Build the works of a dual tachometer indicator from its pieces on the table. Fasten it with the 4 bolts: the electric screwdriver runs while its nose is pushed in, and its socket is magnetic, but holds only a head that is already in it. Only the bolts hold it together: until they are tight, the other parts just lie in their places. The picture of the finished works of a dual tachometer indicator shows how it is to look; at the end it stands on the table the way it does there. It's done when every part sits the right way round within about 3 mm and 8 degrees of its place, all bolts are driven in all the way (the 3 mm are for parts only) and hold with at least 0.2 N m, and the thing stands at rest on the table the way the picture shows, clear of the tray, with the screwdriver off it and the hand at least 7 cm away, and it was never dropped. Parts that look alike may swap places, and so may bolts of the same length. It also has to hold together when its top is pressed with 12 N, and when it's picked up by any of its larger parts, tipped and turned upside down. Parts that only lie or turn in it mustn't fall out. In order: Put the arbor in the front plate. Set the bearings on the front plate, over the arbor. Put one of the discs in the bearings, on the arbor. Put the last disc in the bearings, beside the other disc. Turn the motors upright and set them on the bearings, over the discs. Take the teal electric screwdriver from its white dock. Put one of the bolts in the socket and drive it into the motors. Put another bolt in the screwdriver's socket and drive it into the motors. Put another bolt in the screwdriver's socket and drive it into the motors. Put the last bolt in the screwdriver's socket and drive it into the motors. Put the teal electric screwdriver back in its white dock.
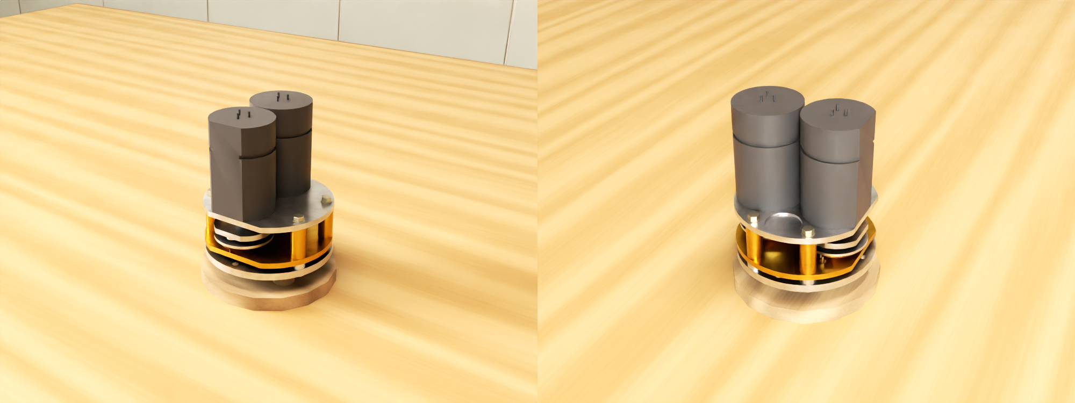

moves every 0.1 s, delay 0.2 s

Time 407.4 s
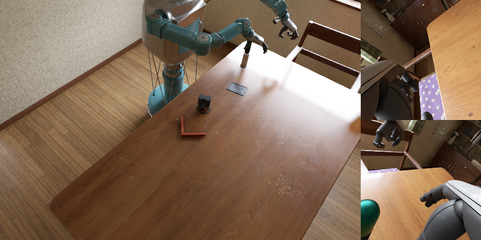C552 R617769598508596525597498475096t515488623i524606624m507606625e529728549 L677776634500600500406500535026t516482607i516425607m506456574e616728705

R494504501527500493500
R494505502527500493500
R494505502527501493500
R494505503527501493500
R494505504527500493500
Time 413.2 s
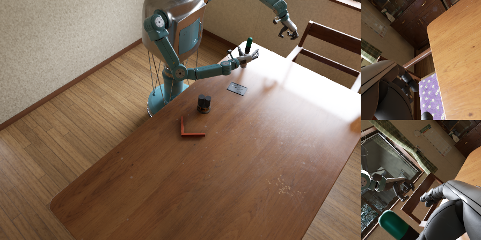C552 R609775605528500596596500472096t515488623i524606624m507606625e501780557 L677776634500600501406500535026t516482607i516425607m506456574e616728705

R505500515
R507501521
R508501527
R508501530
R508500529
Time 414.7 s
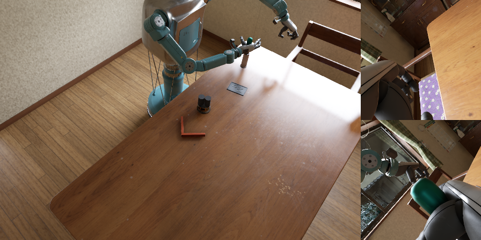C552 R617775631528500596596500472096t515488623i524606624m507606625e513776567 L677776634500600501406500535026t516482607i516425607m506456574e616728705

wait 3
Ri499500500m499493500
Ri496500500m498473495
Ri494500500m499444472
Ri493500500m500447455
Rm504468460
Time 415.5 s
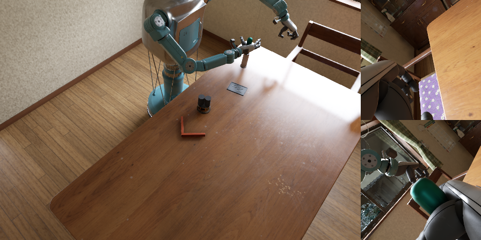C552 R617775631528500596596500472094t516488623i521606624m505588623e513776567 L677776634500600501406500535026t516482607i516425607m506456574e616728705

Rm502492477
Rm500497493
Rm500499497
Rm500499497
Rt500502501i500496501m500500495
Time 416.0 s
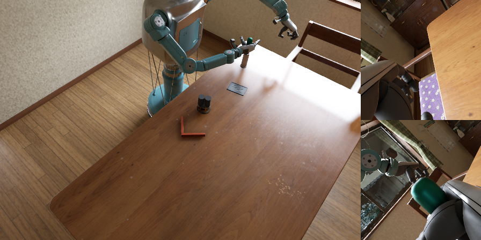C552 R617775632528500596596500472071t516488623i516604624m506544579e513776567 L677776634500600501406500535026t516482607i516425607m506456574e616728705

Rt500504501i500494501
Rt500501501i500495501
Rt500499500m500500497
hold
hold
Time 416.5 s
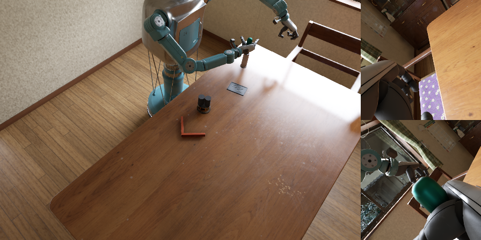C552 R617775632528500596596500472064t516490624i516594627m506544577e513776567 L677776634500600501406500535026t516482607i516425607m506456574e616728705

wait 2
Rt500505502
Rt500517504i500493501m500499496
Rt500530504i500478501
Rt500538501i501469499
Rt501530500i502476498
Rt502537489i504469484
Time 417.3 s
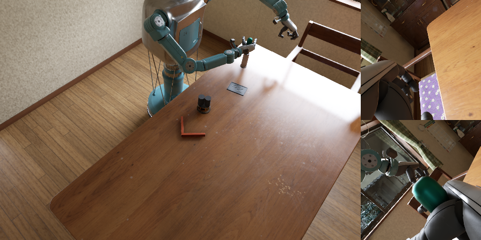C552 R617775632528500596596500472028t516514627i516570629m506543577e513776567 L677776634500600501406500535026t516482607i516425607m506456574e616728705

Rt504541482i505471482
Rt504545479i506467479
Rt503535484i504477488
hold
Ri505477486
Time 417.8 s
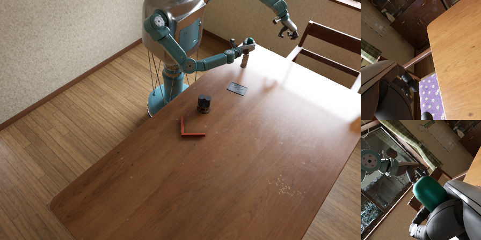C552 R617775632528500596596500472000t515538623i518545621m506543576e513776567 L677776634500600501406500535026t516482607i516425607m506456574e616728705

Rt506535483i505477485
hold
R500500499501500500500
hold
hold
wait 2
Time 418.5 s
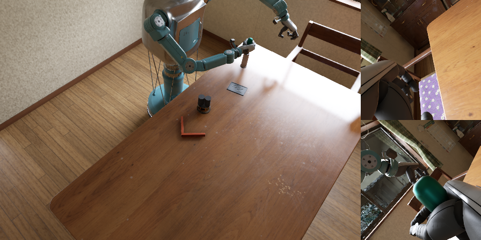C552 R617775632529499596596500471000t513537624i518544622m506543576e513777568 L677776634500600501406500535026t516482607i516425607m506456574e616728705

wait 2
R500499500
R500496500
R500491500e505490487
R499486500
R500481500
R500476501
R501470501
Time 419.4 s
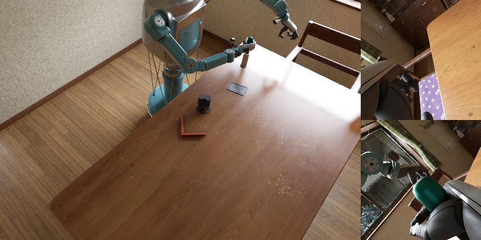C552 R617771632529499596596500471000t513537624i518544622m506543576e515772562 L677776634500600501406500535026t516482607i516425607m506456574e616728705

R501467500
R500464500
R499465500
R499468500
R499472500499500501500
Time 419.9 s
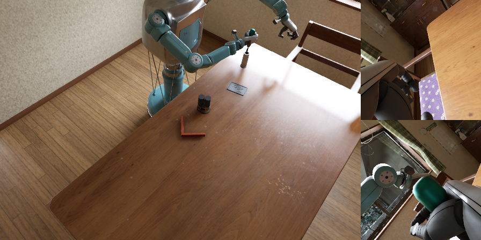C552 R617755632529499596596500471000t513538624i518544622m506543576e522753551 L677776634500600501406500535026t516482607i516425607m506456574e616728705

R500479500
R500486500
R500493500
hold
hold
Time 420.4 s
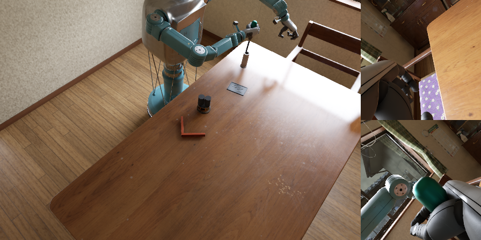C552 R617744632529499596596501471000t513538624i518544622m506543576e525740547 L677776634500600501406500535026t516482607i516425607m506456574e616728705

hold
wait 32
B501499500
B502499500
B503498500
B504497500
